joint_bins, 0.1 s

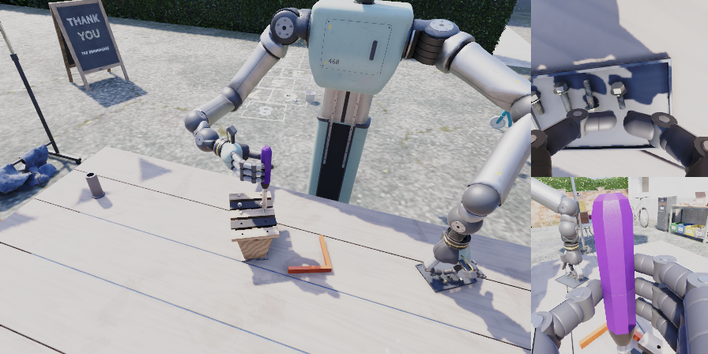R joints 7 36 0 97 -63 28 116, 537 -157 284, 35 94 0, 94 -35 1, 21, tips 0 -21 144, 23 18 146, 0 18 146, -23 18 146. L joints 73 50 -106 79 -65 -10 -130, 504 404 23, -5 12 -99, 34 -93 -13, 5, tips 0 12 129, 23 -102 129, 0 -10 130, -23 -101 131. Torso joints 805. Base. Camera 1213 66 807, -75 -24 -61, -33 94 3

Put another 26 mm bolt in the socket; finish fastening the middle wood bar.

128 128 127 126 128 129 126 12 128 128 128 128 128 128 128 128 128 128 128 128 128 128 128 128 128 128 128 9 128 128 128 128 128 128 128 128 128 128 128 128 128 128 128 128
